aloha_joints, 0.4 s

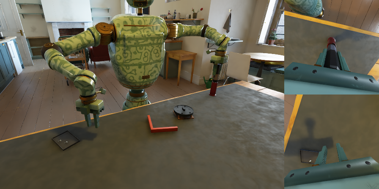R joints 57 72 -68 100 102 -89 98, 429 -427 828, 0 1 -100, 70 71 0, 31. L joints 99 90 -102 118 115 -97 57, 362 440 926, -1 0 -100, 3 100 0, 32. Torso joints 310. Base. Camera 1074 -507 1252, -81 42 -41, 46 89 -1
[1.729, 1.568, -1.774, 2.067, 2.001, -1.689, 0.993, 0.29, 0.999, 1.259, -1.188, 1.745, 1.774, -1.559, 1.714, 0.28, 0.310, 0.000, 0.000, 0.000]

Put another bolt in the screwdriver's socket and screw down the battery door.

[1.729, 1.567, -1.774, 2.068, 1.996, -1.688, 0.994, 0.00, 0.974, 1.344, -1.172, 1.607, 1.829, -1.480, 1.981, 0.28, 0.310, 0.000, 0.000, 0.000]
